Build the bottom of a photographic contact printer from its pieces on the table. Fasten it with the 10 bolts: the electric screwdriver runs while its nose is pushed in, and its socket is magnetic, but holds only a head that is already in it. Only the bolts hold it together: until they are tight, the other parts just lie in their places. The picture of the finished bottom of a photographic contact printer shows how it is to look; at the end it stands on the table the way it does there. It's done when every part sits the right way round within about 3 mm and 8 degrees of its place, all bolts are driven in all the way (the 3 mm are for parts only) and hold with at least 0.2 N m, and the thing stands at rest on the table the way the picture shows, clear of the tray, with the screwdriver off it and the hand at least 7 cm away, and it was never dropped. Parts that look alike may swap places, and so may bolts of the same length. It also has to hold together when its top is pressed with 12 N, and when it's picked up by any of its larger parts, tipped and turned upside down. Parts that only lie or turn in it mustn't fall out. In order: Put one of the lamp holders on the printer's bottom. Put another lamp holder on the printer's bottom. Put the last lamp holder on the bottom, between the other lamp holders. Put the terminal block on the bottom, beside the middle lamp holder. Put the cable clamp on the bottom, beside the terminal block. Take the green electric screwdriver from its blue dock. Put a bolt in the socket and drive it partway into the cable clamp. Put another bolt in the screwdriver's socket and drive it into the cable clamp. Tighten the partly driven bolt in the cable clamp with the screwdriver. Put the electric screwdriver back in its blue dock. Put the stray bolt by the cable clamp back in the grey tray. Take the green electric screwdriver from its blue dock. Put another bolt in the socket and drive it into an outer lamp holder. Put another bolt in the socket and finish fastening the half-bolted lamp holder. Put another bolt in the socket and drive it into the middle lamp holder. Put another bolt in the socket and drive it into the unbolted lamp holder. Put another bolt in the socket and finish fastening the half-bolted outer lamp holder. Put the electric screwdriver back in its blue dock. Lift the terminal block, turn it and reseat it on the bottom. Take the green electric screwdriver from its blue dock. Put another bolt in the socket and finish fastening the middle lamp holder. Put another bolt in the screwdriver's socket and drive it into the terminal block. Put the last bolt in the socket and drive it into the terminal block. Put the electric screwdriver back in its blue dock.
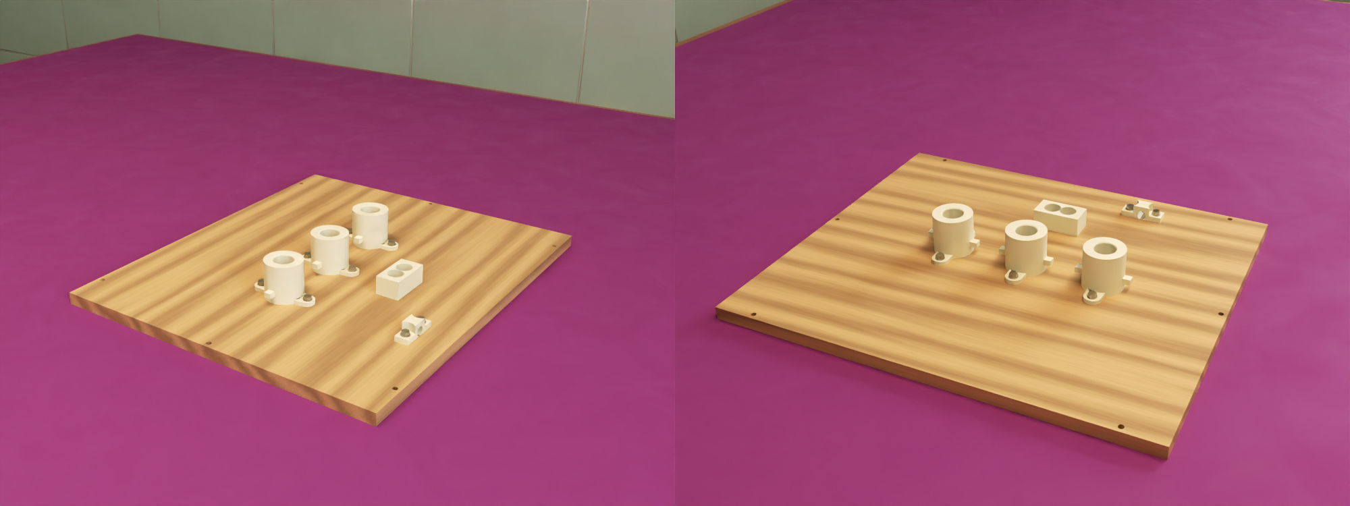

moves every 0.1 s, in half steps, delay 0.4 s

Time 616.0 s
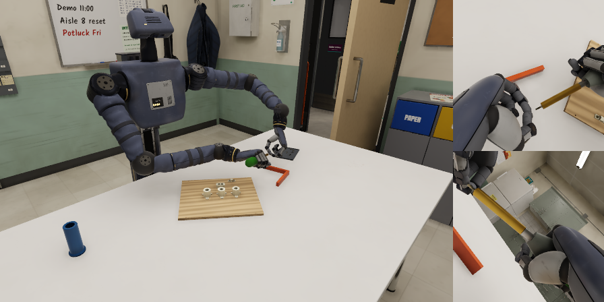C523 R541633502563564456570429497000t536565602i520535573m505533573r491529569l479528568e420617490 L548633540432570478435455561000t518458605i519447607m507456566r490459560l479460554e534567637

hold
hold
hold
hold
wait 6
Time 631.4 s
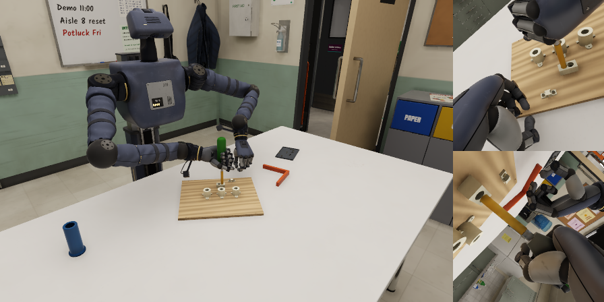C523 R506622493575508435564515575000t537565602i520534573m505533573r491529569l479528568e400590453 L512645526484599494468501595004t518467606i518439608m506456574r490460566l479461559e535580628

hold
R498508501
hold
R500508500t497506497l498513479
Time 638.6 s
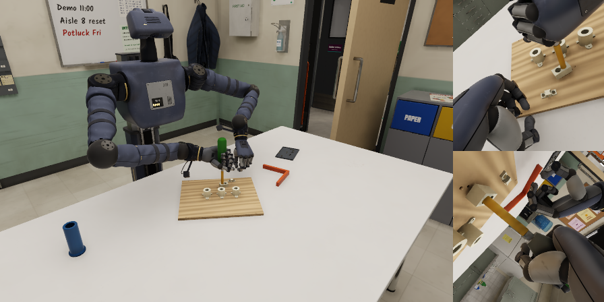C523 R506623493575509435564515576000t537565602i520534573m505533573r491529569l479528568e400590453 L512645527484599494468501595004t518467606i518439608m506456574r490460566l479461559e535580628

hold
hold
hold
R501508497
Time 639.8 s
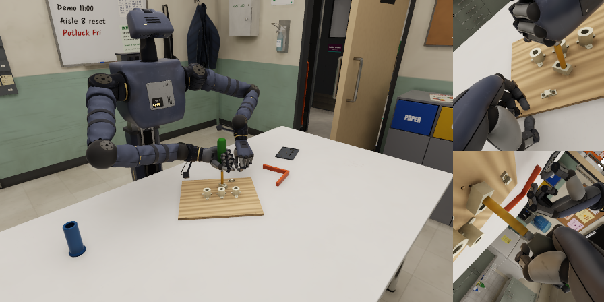C523 R506623493576509436563514576000t537565602i520535573m505533573r491529569l479528568e399590453 L512645527484599494468501595004t518467606i518439608m506456574r490460566l479461559e535580628

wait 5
Rt498505497
hold
Rr498513480
hold
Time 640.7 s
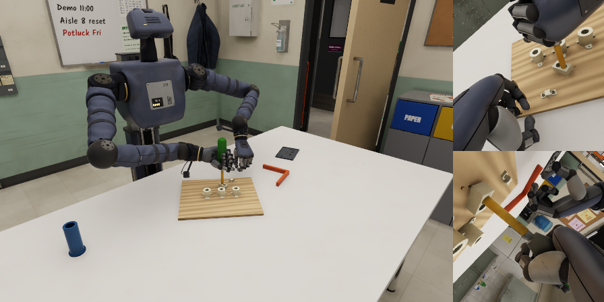C523 R506623493575509435564515576000t537565602i520535573m505533573r491529569l479528568e400590453 L512645526484599494468501595004t518467606i518439608m506456574r490460566l479461559e535580628

hold
hold
hold
hold
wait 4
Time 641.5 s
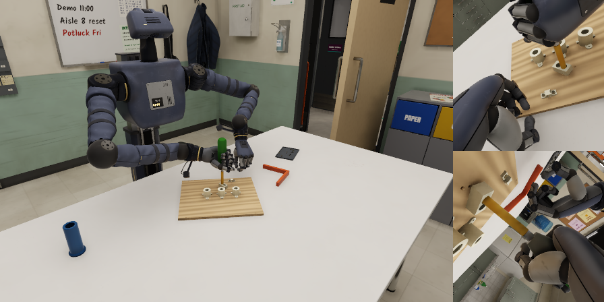C523 R506623493575509435564515576000t537565602i520535573m505533573r491529569l479528568e400590453 L512645526484599494468501595004t518467606i518439608m506456574r490460566l479461559e535580628

Rt497505497
hold
Rr499514481l499513478
R497504499
R497502499
R497500499
R497498499
R497498499i502511482
R497498499
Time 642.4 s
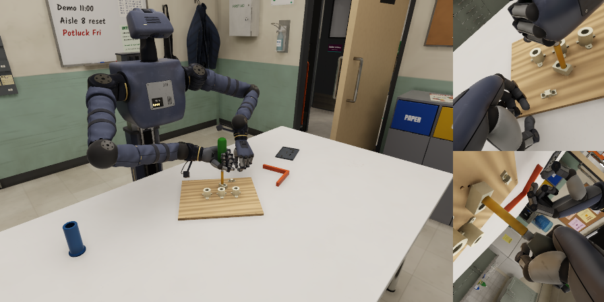C523 R506623493575509435564515576000t537565601i520535573m505533573r491529569l479528568e400590453 L512645526484599494468501595004t518467606i518439608m506456574r490460566l479461559e535580628

R498498501
R498496501
hold
Rr499513480
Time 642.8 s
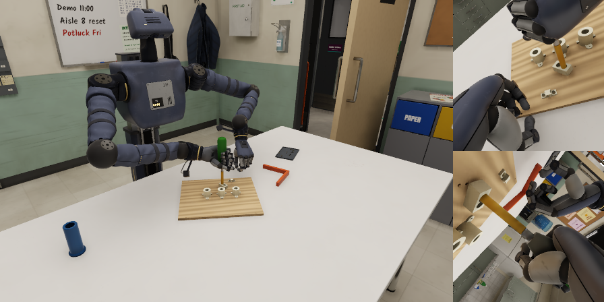C523 R506622493575509435564515576000t537565601i519535573m505533573r491529569l479528568e400590453 L512645526484599494468501595004t518467606i518439608m506456574r490460566l479461559e535580628

hold
hold
hold
Rt497505498
Rr498513480
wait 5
Rl498513479
Rt497506496
hold
hold
Rm500509483
hold
hold
hold
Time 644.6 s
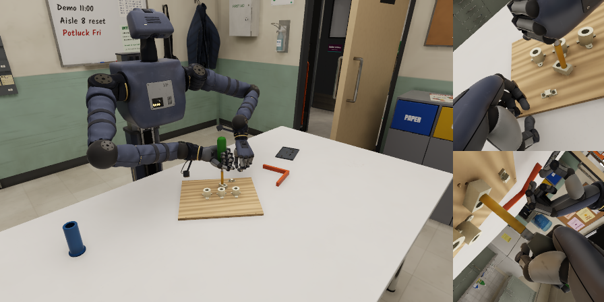C523 R506622493575508435564515575000t537565602i519535573m506533573r491529569l479528568e400590453 L512645526484599494468500595004t518467606i518439608m506456574r490460566l479461559e535580628

hold
Rl498513478
hold
hold
hold
Rt498505497
hold
hold
hold
hold
Rl499513478
hold
hold
Rt497505498
Rl498513478
Rm499509483
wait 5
Rt497506496
Rl499513478
Rl498513478
hold
Rm500509483
hold
hold
Rt497505497
Rl499513478
hold
R498496501501496502500
R501498502501492502500
R502496504501490502500r499514481
R502496504499488503500
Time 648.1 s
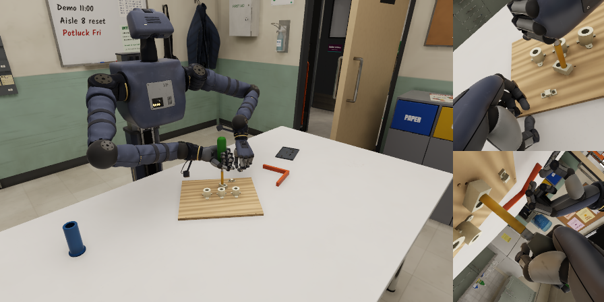C523 R506622493575508435564515575000t537565601i519535573m505533573r491529569l479528568e400590453 L512645526484599494468500595004t518467606i518439608m506456574r490460566l479461559e535580628

R502496504e501482493
R499494503
R499492503501500502500l498513478
R498492501
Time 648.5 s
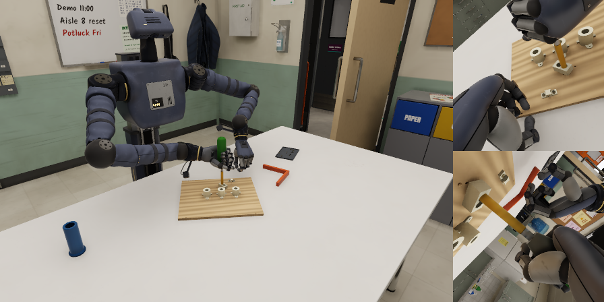C523 R506622493579508439560515579000t537565601i519534573m505533573r491529569l479528568e399589452 L512645526484599494468500595004t518467606i518439608m506456574r490460566l479461559e535580628

hold
R498492501
hold
hold
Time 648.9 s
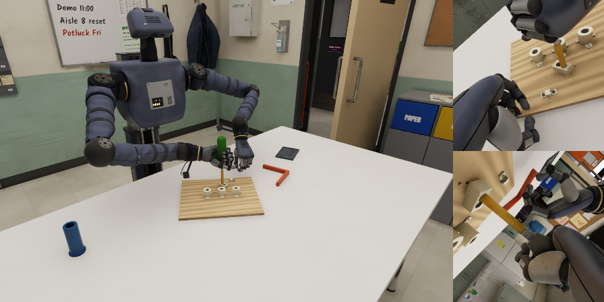C523 R507622494580508441558515580000t537565601i519535573m506533573r492529569l479528568e399588451 L512645526484599494468500595004t518467606i518439608m506456574r490460566l479461559e535580628

Rt497505498
hold
hold
Rr498513480
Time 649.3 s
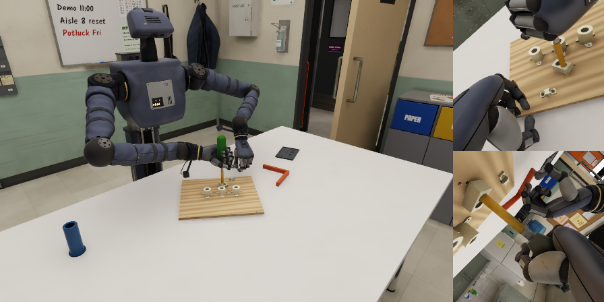C523 R507621494580508441558515580000t537565601i519535573m506533573r492529569l479528568e399588451 L512645526484599494468500595004t518467606i518439608m506456574r490460566l479461559e535580628

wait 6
Rt498505496
hold
hold
hold
hold
hold
Rt497504498
hold
hold
hold
hold
hold
Rt497504499
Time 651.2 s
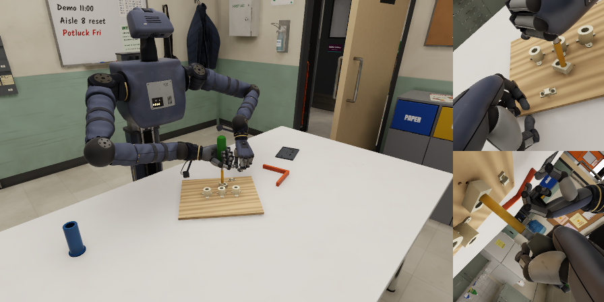C523 R507621494580508441558515580000t537566601i520534573m506533573r491529569l479528568e399588451 L512645526484599494468500595004t518467606i518439608m506456574r490460566l479461559e535580628

hold
hold
hold
Rt497505497
hold
hold
hold
Rr498514481
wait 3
R497498499
R497500499
hold
R498500501
R498502501
hold
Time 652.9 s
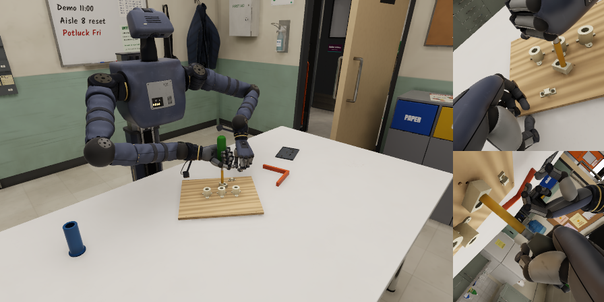C523 R506621494580508441558515580000t537565602i519535573m506533573r491529569l479528568e398588451 L512645526484599494468500595004t518467606i518439608m506456574r490460566l479461559e535580628

R496500502t498505497
R496502502
hold
hold
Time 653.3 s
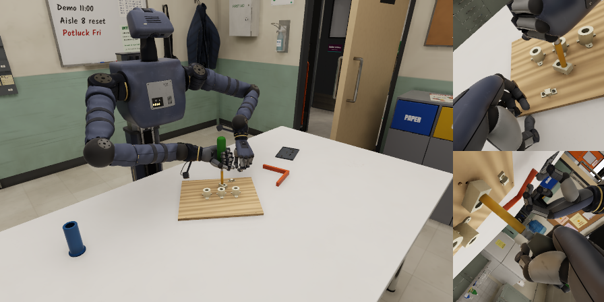C523 R506622494580508441558515580000t537565602i519534573m505533573r491529569l479528568e398588451 L512645526484599494468500595004t518467606i518439608m506456574r490460566l479461559e535580628

hold
Rt497505497
hold
Rr499514481
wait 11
